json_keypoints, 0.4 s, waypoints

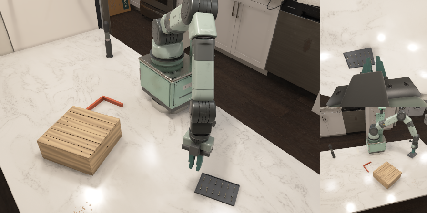R 264 462 128, 10 7 -99, 47 -88 -2, 15. Camera 762 914 913, -48 -62 -62, -79 61 0
{"arm": {"points": [252.5, 453.4, 247.6, 256.1, 477.6, 128.8, 272.5, 446.4, 128.2]}}

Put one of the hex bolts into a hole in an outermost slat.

{"arm": {"points": [216.3, 486.8, 180.0, 216.6, 511.7, 60.9, 239.2, 479.0, 60.8]}}
